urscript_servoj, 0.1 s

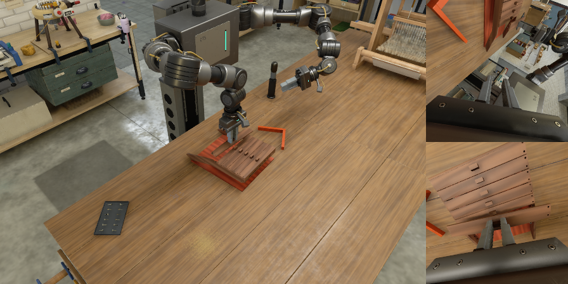R joints 111 27 -120 126 -63 3 7, 426 -199 136, 0 0 -100, -4 -100 0, 17. L joints 91 48 -105 102 -37 60 -35, 420 157 213, -52 -77 -36, 1 -43 91, 22. Torso joints 689. Base. Camera 1085 -961 1008, -53 53 -66, 72 70 -3
servoj([1.9382, 0.4759, -2.0996, 2.2057, -1.0972, 0.0584, 0.1261]) # right
rq_move(217) # right
servoj([1.5833, 0.8359, -1.8404, 1.7755, -0.6515, 1.0420, -0.6079]) # left
rq_move(204) # left
set_torso([0.689])
set_base([0.000, 0.000, 0.0000])

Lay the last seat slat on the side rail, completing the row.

servoj([1.8948, 0.4559, -2.1070, 2.2450, -1.0881, -0.0074, 0.0729]) # right
rq_move(255) # right
set_base([0.000, 0.000, 0.0004])
